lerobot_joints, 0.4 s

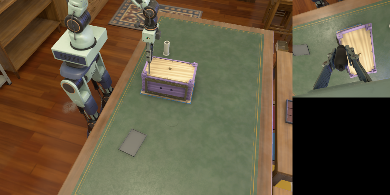R joints -1 14 2 120 -1 47 2, 421 18 1066, -2 0 -100, -2 100 0, 30. Torso joints 447. Base. Camera 738 -1001 2000, -20 60 -77, 95 31 -1
{"j1.pos": -1.1, "j2.pos": 14.0, "j3.pos": 1.9, "j4.pos": 119.7, "j5.pos": -0.8, "j6.pos": 47.5, "j7.pos": 2.2, "grip.pos": 21, "t1.pos": 446.8, "forward.pos": 0.0, "left.pos": 0.0, "turn_left.pos": 0.0}

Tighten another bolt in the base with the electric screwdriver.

{"j1.pos": -1.1, "j2.pos": 14.3, "j3.pos": 1.9, "j4.pos": 120.1, "j5.pos": -0.9, "j6.pos": 46.8, "j7.pos": 2.3, "grip.pos": 0, "t1.pos": 446.9, "forward.pos": -0.1, "left.pos": 0.2, "turn_left.pos": 0.0}
